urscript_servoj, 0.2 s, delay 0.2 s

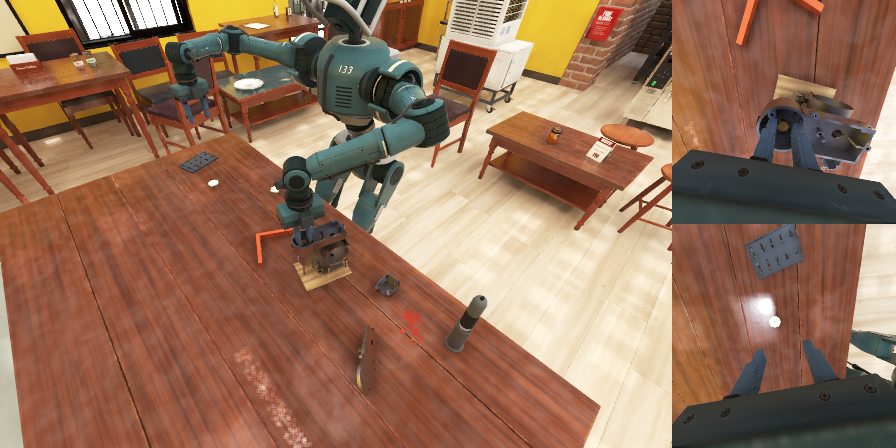R joints 106 62 -98 96 -82 95 116, 469 -341 277, 0 0 -100, -99 -14 0, 52. L joints 109 50 -124 92 -78 71 -69, 495 305 169, -1 1 -100, -97 25 1, 21. Torso joints 399. Base. Camera 806 777 766, -48 -53 -70, -74 67 1
servoj([1.8439, 1.0739, -1.7083, 1.6701, -1.4298, 1.6610, 2.0263]) # right
rq_move(134) # right
servoj([1.9038, 0.8678, -2.1698, 1.5989, -1.3574, 1.2402, -1.1960]) # left
rq_move(206) # left
set_torso([0.399])
set_base([0.000, 0.000, 0.0000])

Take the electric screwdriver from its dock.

servoj([1.8400, 1.0752, -1.7103, 1.6733, -1.4327, 1.6555, 2.0277]) # right
servoj([1.9892, 0.9149, -2.1634, 1.6180, -1.3268, 1.3209, -1.2298]) # left
set_torso([0.401])
